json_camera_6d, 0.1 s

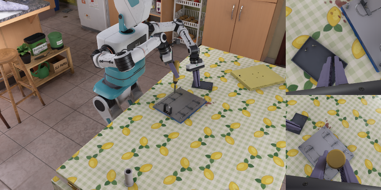R 206 -127 1616, 44 73 52, -8 61 -79, 31. L 398 -76 1951, 18 93 34, -88 30 -36, 8. Base. Camera 1153, -2 -79 -61
{"right": {"position": [0.206, -0.127, 1.616], "rotation": [0.895, -0.302, -0.328, -0.082, 0.611, -0.787], "gripper": 0.031}, "left": {"position": [0.398, -0.076, 1.951], "rotation": [0.436, 0.232, -0.870, -0.882, 0.300, -0.363], "gripper": 0.008}, "base": [0.000, 0.000, 0.000]}

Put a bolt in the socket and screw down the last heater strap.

{"right": {"position": [0.205, -0.127, 1.615], "rotation": [0.895, -0.302, -0.329, -0.083, 0.611, -0.787], "gripper": 0.000}, "left": {"position": [0.398, -0.073, 1.953], "rotation": [0.436, 0.231, -0.870, -0.882, 0.300, -0.362], "gripper": 0.000}, "base": [0.000, 0.000, 0.000]}
